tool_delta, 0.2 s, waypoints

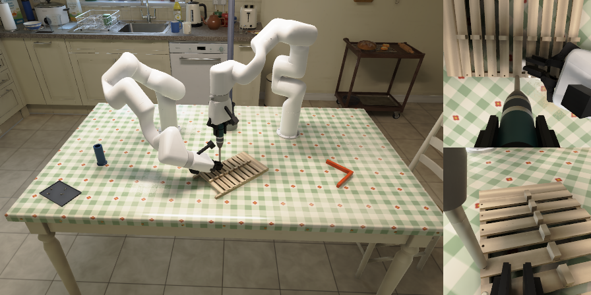R -18 847 1087, 78 50 38, 44 0 -90, 11. L -4 687 1135, 1 100 -1, -77 0 -64, 34. Camera 891, 0 57 82, 100 -1 0

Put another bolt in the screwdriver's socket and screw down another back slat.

R498500501500499500499 L500500497500500500466
